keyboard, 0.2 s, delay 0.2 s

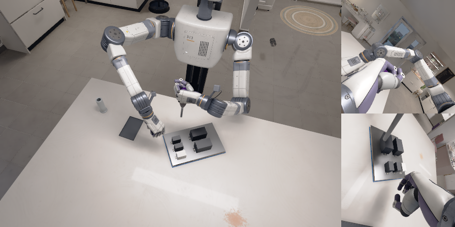R -69 894 487, -23 97 -5, 88 19 -44, 4, tips 17 33 106, 18 61 108, 6 43 74, -10 40 66, -21 39 60. L 46 658 631, -40 4 92, 92 10 39, 0, tips 34 -65 102, 20 -38 69, 5 -36 69, -9 -31 67, -21 -29 66. Base. Camera 1784, 2 83 56, 100 -2 0

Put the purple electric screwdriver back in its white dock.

L> thumb 0 -1 0 B 1 -50 0.0
